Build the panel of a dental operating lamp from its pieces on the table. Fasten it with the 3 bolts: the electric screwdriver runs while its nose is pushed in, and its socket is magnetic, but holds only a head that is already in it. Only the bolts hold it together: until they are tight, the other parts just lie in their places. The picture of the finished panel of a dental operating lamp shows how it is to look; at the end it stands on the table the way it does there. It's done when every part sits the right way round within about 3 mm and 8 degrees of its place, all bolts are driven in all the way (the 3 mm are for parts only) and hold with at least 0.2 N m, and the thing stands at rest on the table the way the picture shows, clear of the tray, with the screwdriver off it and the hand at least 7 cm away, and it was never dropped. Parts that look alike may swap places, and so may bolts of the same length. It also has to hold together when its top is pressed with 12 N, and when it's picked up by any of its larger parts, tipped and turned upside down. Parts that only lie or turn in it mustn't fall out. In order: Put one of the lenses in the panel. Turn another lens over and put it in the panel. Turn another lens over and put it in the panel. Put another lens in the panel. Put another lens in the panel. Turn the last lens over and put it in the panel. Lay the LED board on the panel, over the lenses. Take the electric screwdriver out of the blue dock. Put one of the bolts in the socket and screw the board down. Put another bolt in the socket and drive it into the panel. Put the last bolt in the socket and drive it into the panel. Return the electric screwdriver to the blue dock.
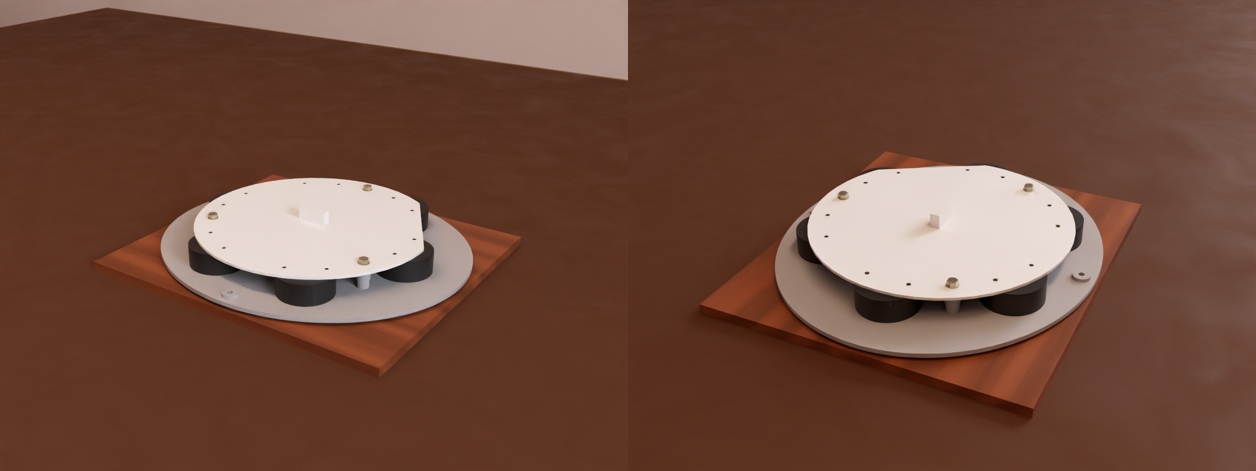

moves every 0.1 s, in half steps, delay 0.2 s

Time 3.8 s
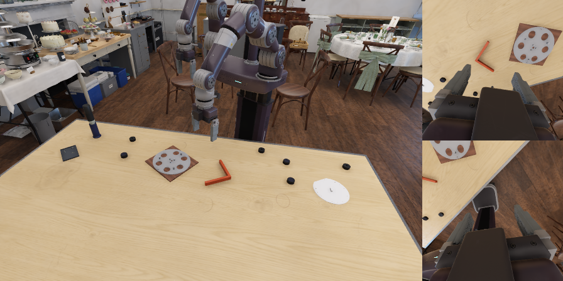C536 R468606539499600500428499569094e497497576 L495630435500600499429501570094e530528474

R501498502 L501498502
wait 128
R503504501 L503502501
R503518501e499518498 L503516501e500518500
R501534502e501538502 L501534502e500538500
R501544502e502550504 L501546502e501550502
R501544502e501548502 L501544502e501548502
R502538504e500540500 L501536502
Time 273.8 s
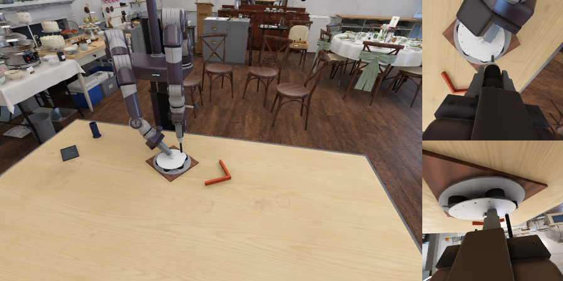C536 R449687470565574485522501598000e397583509 L463659476500600499498501600038e462534495

hold
L499504503
hold
L499506503
hold
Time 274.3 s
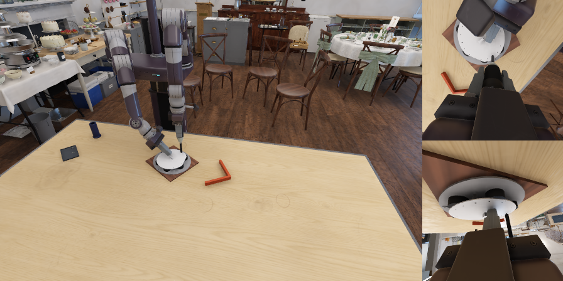C536 R449687470565574485522501598000e397583509 L462660476500600499498501600038e462535495

hold
hold
hold
hold
hold
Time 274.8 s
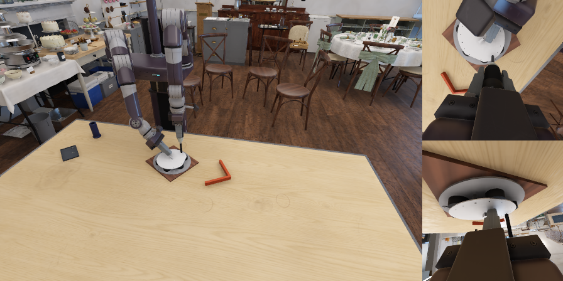C536 R449687470565574485522501598000e397583509 L462660476500600499498501600038e462535494

L499504503
L499506503
hold
hold
hold
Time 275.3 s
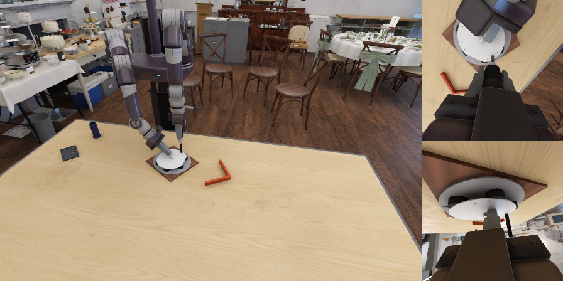C536 R449687470565574485522501598000e397583509 L463660476500600499498501600038e462535494

hold
L499504503
hold
L499506503
hold
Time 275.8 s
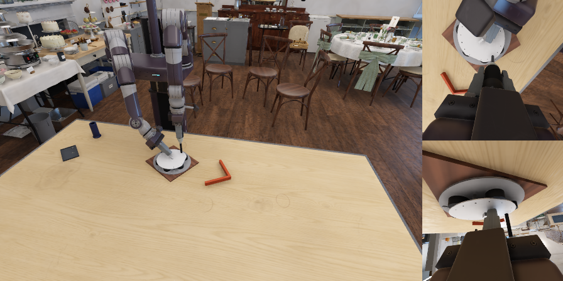C536 R449687470565574485522501598000e397583509 L462660476500600499498501600038e461535494

hold
hold
hold
hold
hold
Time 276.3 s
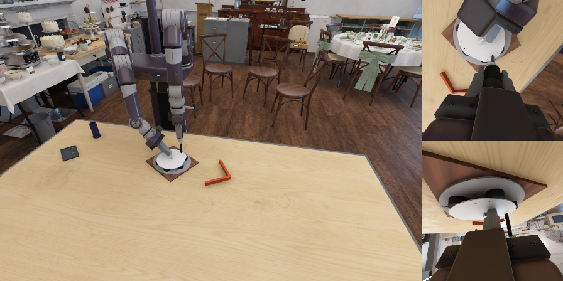C536 R449687470565574485522501598000e397583509 L462660476500600499496501600038e462535494

hold
hold
hold
hold
hold
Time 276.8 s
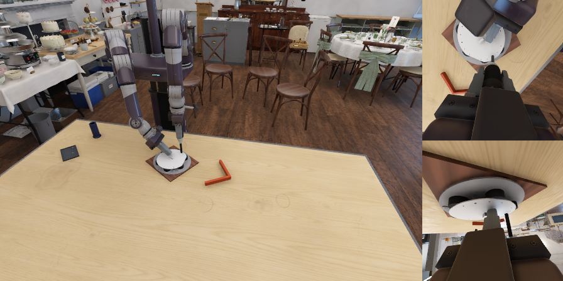C536 R449687470565574485522501598000e397583509 L462660476500600499498501600037e461535494

L498500501503498501500
L499496503501496502500
L499492503500494500500
L497492503500492500500
L496490502
